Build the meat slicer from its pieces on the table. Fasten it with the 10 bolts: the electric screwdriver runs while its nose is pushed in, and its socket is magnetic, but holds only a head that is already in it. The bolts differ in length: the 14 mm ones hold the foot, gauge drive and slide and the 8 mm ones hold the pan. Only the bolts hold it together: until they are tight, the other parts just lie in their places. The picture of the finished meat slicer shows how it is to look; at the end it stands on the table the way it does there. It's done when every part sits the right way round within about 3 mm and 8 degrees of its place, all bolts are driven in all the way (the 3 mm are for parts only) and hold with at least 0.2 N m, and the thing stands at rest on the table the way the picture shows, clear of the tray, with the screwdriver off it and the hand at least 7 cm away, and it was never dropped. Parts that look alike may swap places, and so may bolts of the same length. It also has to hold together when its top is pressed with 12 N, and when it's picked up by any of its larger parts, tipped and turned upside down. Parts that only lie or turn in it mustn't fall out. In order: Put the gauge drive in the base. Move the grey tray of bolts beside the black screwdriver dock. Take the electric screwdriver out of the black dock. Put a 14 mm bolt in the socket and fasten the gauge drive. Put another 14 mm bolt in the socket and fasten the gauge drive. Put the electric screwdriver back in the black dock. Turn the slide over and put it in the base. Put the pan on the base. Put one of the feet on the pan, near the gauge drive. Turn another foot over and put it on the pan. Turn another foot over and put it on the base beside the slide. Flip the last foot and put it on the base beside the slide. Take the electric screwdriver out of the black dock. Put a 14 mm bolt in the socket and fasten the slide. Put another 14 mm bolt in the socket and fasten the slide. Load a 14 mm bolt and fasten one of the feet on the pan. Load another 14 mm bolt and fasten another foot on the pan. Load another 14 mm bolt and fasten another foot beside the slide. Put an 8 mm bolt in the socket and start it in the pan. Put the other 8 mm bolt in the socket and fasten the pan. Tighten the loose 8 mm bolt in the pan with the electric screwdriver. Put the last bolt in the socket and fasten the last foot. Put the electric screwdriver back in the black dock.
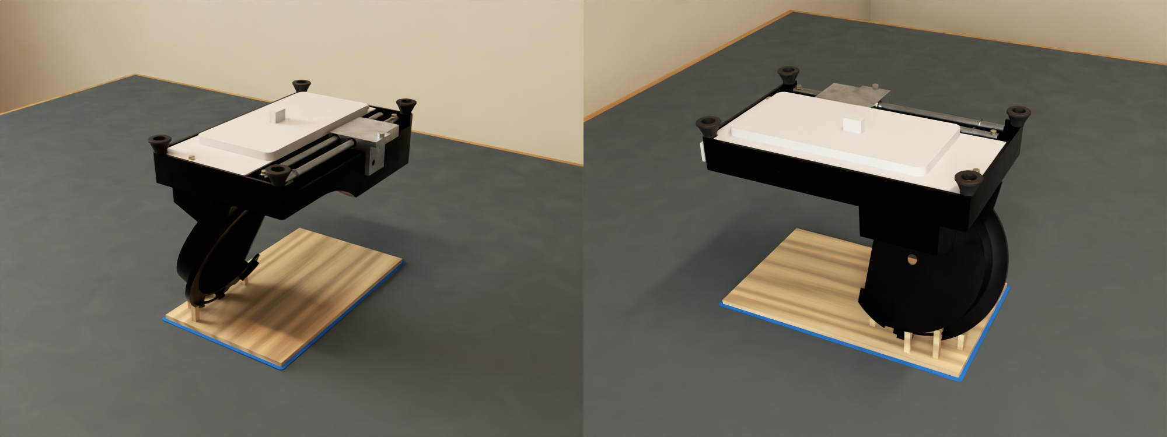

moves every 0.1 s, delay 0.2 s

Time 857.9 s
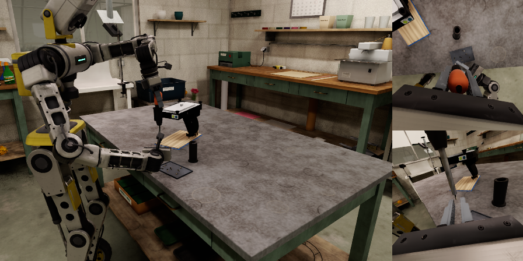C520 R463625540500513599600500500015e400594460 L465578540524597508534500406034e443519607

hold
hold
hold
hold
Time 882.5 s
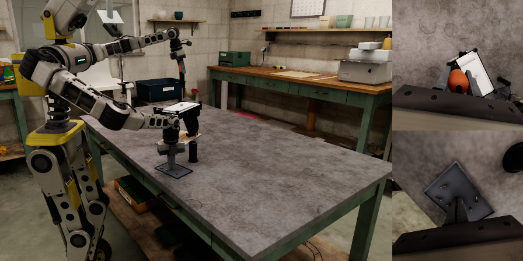C520 R475649534499600500594501534002e434572480 L484560661524597508534500406034e402524667

L501500500
hold
hold
L500500500
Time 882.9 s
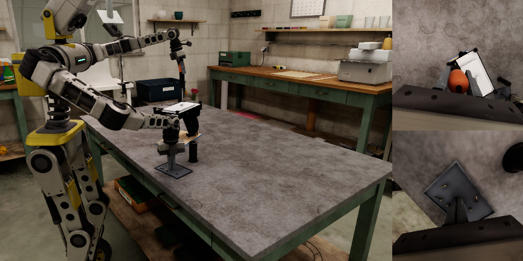C520 R475649534499600500594501534002e434572480 L484561661524597508534500406034e402524667

hold
hold
hold
hold
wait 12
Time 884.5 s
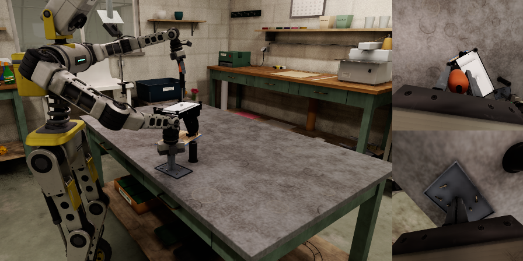C520 R475649534499600500594501534002e434572480 L484561661524597508534500406034e402524667

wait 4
L500501500
R500501501500500500515 L500502500
R500501501500500500506 L500504500
L501506500
R500501500 L501506500
L501505500
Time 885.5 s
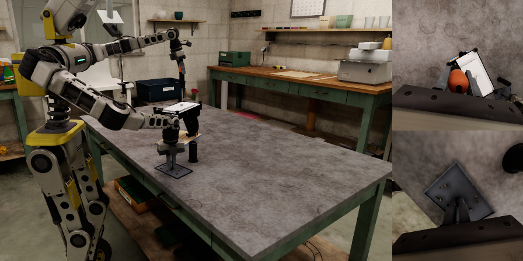C520 R475649534500600500594500534006e434572480 L484561661524597509534500406034e401524668

hold
L500506501
hold
hold
